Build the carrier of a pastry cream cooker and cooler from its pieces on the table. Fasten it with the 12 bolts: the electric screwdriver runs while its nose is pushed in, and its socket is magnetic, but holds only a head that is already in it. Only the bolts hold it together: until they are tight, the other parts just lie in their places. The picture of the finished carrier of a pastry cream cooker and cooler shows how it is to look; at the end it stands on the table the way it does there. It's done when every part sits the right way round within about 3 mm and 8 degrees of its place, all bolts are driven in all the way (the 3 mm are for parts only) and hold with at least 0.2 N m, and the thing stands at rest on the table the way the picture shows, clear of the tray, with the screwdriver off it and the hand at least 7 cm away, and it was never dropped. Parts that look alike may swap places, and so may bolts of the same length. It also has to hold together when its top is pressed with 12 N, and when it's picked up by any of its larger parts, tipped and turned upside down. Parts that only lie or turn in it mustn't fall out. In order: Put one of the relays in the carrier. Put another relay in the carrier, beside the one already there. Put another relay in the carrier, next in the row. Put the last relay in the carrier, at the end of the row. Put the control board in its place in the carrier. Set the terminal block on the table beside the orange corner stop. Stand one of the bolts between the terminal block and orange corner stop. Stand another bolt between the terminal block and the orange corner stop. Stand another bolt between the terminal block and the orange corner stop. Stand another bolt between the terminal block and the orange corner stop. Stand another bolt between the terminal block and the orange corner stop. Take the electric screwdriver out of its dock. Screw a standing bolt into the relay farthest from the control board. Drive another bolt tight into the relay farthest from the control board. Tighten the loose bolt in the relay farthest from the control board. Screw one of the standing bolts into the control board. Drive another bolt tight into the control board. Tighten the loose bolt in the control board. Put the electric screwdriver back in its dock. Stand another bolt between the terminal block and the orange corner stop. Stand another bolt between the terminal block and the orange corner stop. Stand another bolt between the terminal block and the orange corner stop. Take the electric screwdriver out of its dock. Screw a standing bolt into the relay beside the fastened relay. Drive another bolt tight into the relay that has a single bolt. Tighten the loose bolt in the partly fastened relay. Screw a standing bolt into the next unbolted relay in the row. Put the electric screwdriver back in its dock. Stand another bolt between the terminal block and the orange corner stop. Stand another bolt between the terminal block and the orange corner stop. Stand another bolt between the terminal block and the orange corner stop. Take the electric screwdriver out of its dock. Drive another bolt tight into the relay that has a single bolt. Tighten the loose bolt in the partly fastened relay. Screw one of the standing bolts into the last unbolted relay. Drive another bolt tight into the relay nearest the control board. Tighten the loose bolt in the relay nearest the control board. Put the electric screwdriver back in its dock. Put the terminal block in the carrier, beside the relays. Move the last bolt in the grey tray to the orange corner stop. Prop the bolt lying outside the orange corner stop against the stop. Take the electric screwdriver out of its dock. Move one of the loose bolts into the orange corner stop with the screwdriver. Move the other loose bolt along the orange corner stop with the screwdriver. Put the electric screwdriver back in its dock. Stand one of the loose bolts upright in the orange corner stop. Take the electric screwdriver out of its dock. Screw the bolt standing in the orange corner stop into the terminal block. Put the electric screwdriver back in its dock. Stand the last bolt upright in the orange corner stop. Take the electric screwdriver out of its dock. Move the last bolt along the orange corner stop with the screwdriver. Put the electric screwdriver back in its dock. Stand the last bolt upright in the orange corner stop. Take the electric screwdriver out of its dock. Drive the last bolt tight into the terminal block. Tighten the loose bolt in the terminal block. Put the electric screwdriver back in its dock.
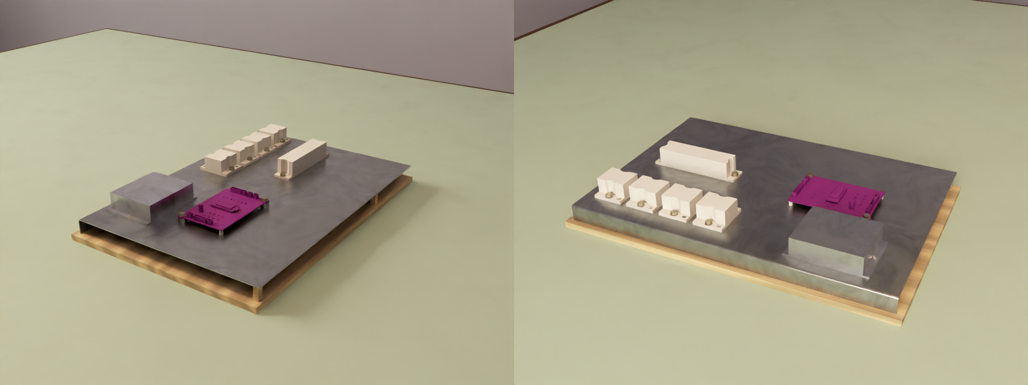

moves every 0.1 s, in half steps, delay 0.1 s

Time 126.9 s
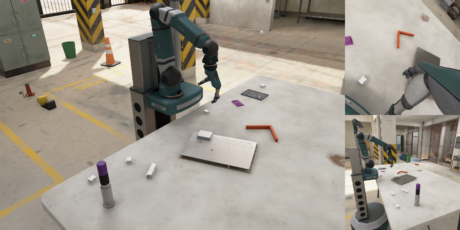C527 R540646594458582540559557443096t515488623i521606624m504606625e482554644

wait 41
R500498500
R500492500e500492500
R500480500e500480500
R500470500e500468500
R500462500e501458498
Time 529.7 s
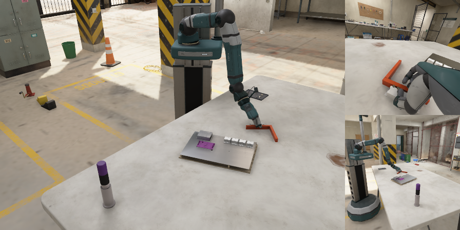C527 R609691582551586497496499400008t518531607i517565608m506543574e566564636

R492474521
R492476529
R494484524500498500500
hold
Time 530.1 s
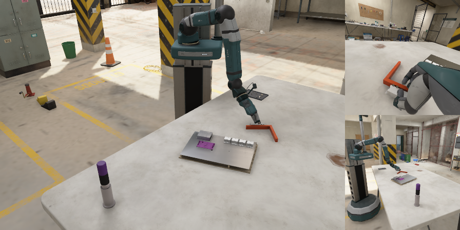C527 R608687586551586497496499400007t517531607i518563608m506543574e565559638

hold
hold
hold
hold
hold
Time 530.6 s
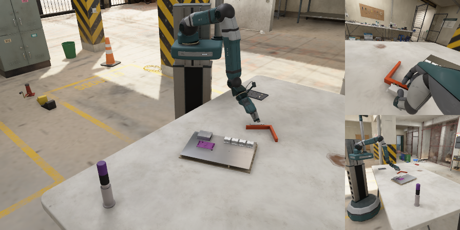C527 R607686587551586498497499400007t517531607i518563608m506543574e566558638

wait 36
R502498504t500504500i500496500
R512486521500494502500t501504498i501495498
R527472542500488504500t501510495i502490495m500500498
R537470565502482506500t502515492i503485491m500500497
R543472582502478506500t502514493
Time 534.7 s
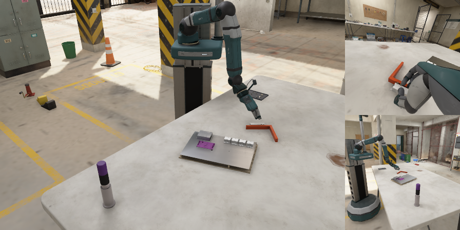C527 R610683592550587500501499400000t518535605i519558606m506543573e567555641

R545482592500476506500t501508497i501493497m500500497
R544492596500476504500t499494504i498507505m500500503
R542498600500476504500
R540498602500474506500
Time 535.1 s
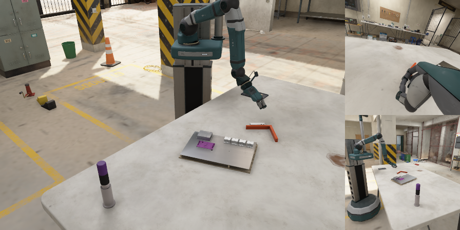C527 R620679614545589509520499402000t518540604i520554606m506543572e576548652

R538498603500474506500i499503501
R536498605500474504500
R534498603500472504500t500499500
R532502603500472506500
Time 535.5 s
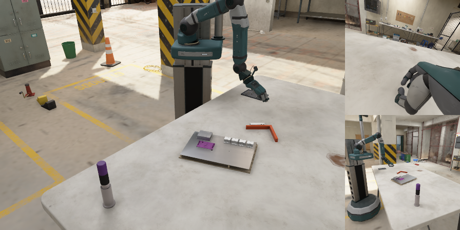C527 R627679636539591516539499408001t518535607i519559608m506543574e583545662

R524512596500474506500
R517522586498476504500
R511522567498482502500
R506516547500488502500
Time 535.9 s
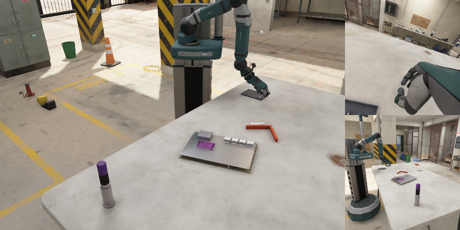C527 R631682655532593521556500417002t518535606i519559608m506543574e589547670

R502510526
hold
hold
hold
